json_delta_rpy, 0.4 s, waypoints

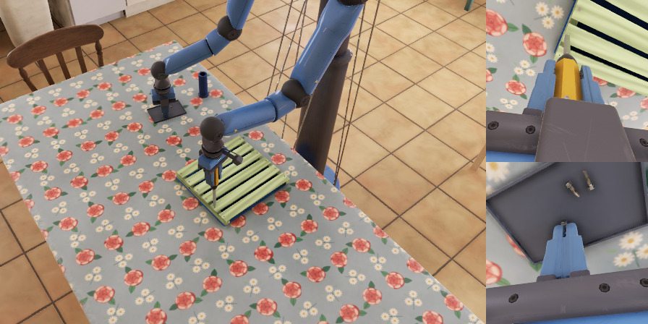R 458 -343 15, 1 2 -100, -92 38 0, 2. L 573 207 194, 1 0 -100, -96 -30 -1, 29. Base. Camera 1132 1090 1414, -41 -54 -74, -81 59 2

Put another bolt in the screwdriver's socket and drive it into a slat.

{"right": {"position": {"x": 0.3, "y": 0.0, "z": -2.2}, "rotation": {"roll": 0.2, "pitch": 0.0, "yaw": 0.0}, "grip": 0.00}, "left": {"position": {"x": -0.7, "y": -1.0, "z": 2.9}, "rotation": {"roll": -0.1, "pitch": 0.7, "yaw": 0.0}, "grip": 0.00}, "base": {"forward": -0.1, "left": 0.0, "turn_left": 0.0}}
